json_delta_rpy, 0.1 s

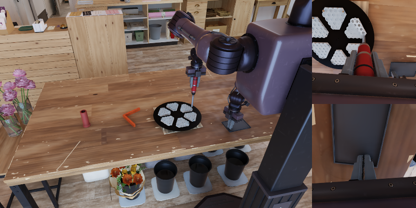R 362 -64 780, 1 0 -100, -96 -28 0, 2. L 561 112 977, 0 0 -100, 0 -100 0, 29. Base. Camera -520 563 1644, 80 -16 -58, -20 -98 -1

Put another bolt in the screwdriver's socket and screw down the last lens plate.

{"right": {"grip": 0.00}, "left": {"grip": 0.00}}
